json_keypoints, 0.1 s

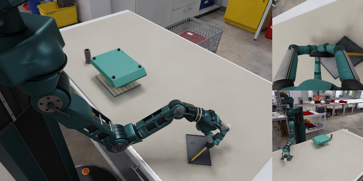R 609 277 71, 60 1 -80, -75 -33 -57, 15, tips 0 -8 143, 6 3 144, -28 16 153. Base. Camera 450 -329 813, -25 70 -67, 94 33 1
{"arm": {"points": [536.9, 275.3, 167.1, 622.7, 282.5, 81.6, 596.1, 271.0, 61.3], "thumb": [0.0, -8.1, 143.4], "index": [6.0, 3.5, 143.5], "middle": [-28.5, 16.4, 152.8]}, "base": [0.0, 0.0, 0.000]}

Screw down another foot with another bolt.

{"arm": {"points": [534.5, 273.4, 169.0, 614.6, 278.2, 79.2, 599.3, 271.5, 67.5], "thumb": [0.0, -4.0, 141.2], "index": [-6.6, -3.3, 134.1], "middle": [10.2, -5.4, 128.8]}}
